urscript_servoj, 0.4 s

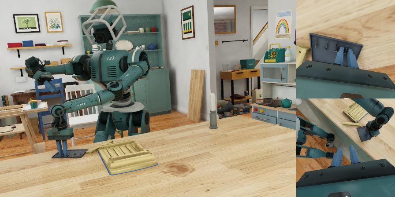R joints 87 71 -75 120 -59 70 -56, 375 -172 294, 0 64 -77, 97 17 15, 23. L joints 65 -3 -72 38 60 -82 -125, 572 17 15, 0 0 -100, 26 -97 0, 14. Torso joints 383. Base. Camera 1508 897 447, -90 -40 -16, -39 92 -8
servoj([1.5137, 1.2446, -1.3083, 2.1005, -1.0218, 1.2303, -0.9720]) # right
rq_move(201) # right
servoj([1.1406, -0.0575, -1.2550, 0.6658, 1.0460, -1.4302, -2.1852]) # left
rq_move(223) # left
set_torso([0.383])
set_base([0.000, 0.000, 0.0000])

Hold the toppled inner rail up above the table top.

servoj([1.4980, 1.2684, -1.3069, 2.0920, -0.9640, 1.1895, -0.8470]) # right
rq_move(228) # right
servoj([1.1697, 0.0275, -1.2223, 0.8539, 1.0699, -1.5300, -2.1467]) # left
